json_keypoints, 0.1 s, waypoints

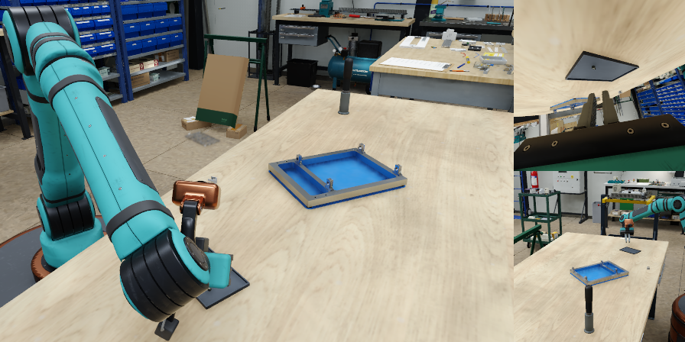R 671 -279 69, -17 79 -59, -98 -20 1, 12. Base. Camera 928 -765 518, -29 85 -44, 94 33 0
{"arm": {"points": [690.6, -373.6, 139.2, 686.4, -275.3, 68.6, 655.0, -281.7, 68.9]}, "base": [0.0, 0.0, 0.000]}

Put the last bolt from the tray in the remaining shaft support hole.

{"arm": {"points": [697.4, -372.1, 132.7, 686.2, -274.3, 62.3, 655.3, -282.8, 62.5]}, "base": [-0.4, -0.8, 0.000]}
